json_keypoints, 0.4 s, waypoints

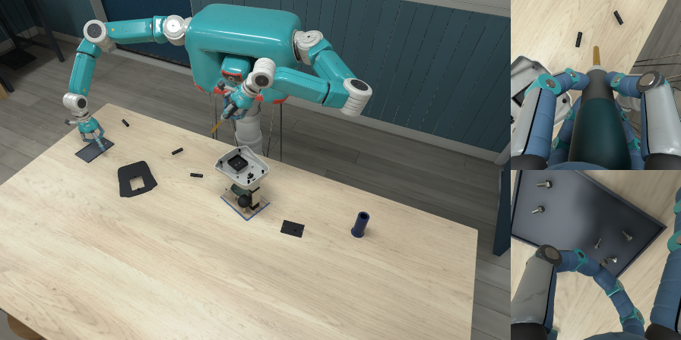R 364 -605 44, 0 5 -100, -84 54 3, 0, tips 0 -5 111, 85 0 117, 0 6 111, -89 0 114. L 370 64 356, -2 -57 -82, -34 -77 55, 22, tips 0 20 122, 17 0 122, 0 -16 123, -18 0 123. Base. Camera 1230 433 1079, -64 -21 -74, -30 96 -1
{"right": {"points": [363.2, -611.4, 163.9, 371.9, -610.3, 43.8, 355.1, -599.5, 44.3], "thumb": [0.0, -5.0, 110.6], "index": [85.4, 0.0, 116.7], "middle": [0.0, 6.2, 110.6], "ring": [-89.3, 0.0, 114.5]}, "left": {"points": [371.8, 132.9, 454.3, 362.4, 47.7, 367.7, 376.9, 80.1, 344.6], "thumb": [0.0, 19.9, 122.4], "index": [17.2, 0.0, 122.4], "middle": [0.0, -15.9, 122.6], "ring": [-18.1, 0.0, 122.7]}, "base": [0.0, 0.0, 0.000]}

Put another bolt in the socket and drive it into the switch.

{"right": {"points": [367.3, -533.4, 188.4, 377.8, -507.0, 71.4, 357.9, -509.4, 70.8], "thumb": [0.0, 3.0, 104.9], "index": [79.7, 0.0, 120.0], "middle": [0.0, -7.0, 100.9], "ring": [-85.9, 0.0, 116.7]}, "left": {"points": [371.6, 133.5, 455.0, 364.6, 53.8, 364.5, 374.0, 75.0, 349.3], "thumb": [2.0, -3.1, 109.3], "index": [-13.7, 1.0, 100.5], "middle": [9.0, 16.2, 98.7], "ring": [9.9, 1.0, 104.7]}}
